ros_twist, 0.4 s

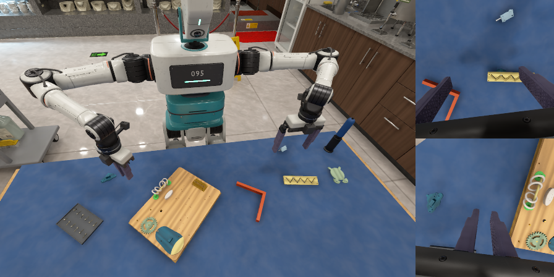R 359 -317 119, 0 1 -100, 63 78 0, 22. L 369 360 178, 0 0 -100, 1 100 0, 128. Base. Camera 804 -81 768, -67 13 -73, 17 99 2

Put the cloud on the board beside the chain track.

right_twist: {linear: {x: -0.116, y: -0.181, z: -0.066}, angular: {x: 0.00, y: 0.00, z: -0.82}}
right_gripper: {position: 0.022}
left_twist: {linear: {x: 0.000, y: 0.000, z: 0.000}, angular: {x: 0.00, y: 0.00, z: 0.00}}
left_gripper: {position: 0.128}
cmd_vel: {linear: {x: 0.000, y: 0.000}, angular: {z: 0.000}}
